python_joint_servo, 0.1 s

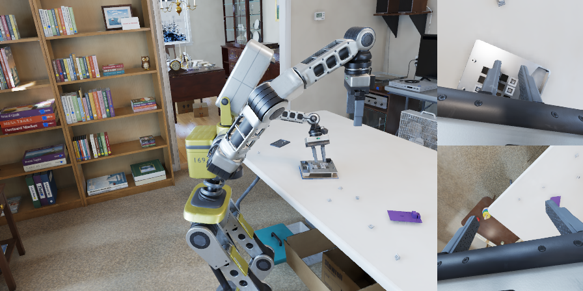R joints 148 24 -124 55 -44 115 -155, 441 -231 1277, 1 0 -100, -1 100 0, 110. L joints 38 81 -47 91 -70 70 -75, 414 402 848, 15 -45 -88, -96 -26 -3, 30. Torso joints 364. Base. Camera 261 -1206 1580, -20 91 -37, 98 19 -8
right.servo_j([2.586, 0.420, -2.167, 0.967, -0.775, 2.014, -2.699])
right.gripper.move(0.110)
left.servo_j([0.665, 1.412, -0.825, 1.584, -1.225, 1.227, -1.304])
left.gripper.move(0.030)
torso.move(0.364)
base.move(0.000, 0.000, 0.000)

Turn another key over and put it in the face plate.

left.servo_j([0.661, 1.369, -0.838, 1.692, -1.327, 1.062, -0.996])
